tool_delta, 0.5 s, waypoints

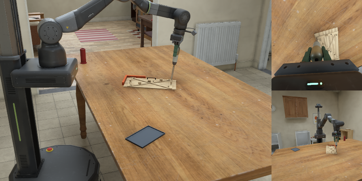R 242 479 1694, -10 99 3, -32 0 -95, 34. Base. Camera 1420, 0 39 92, 100 0 0

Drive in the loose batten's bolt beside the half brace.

R498500507500502500467 B500500500
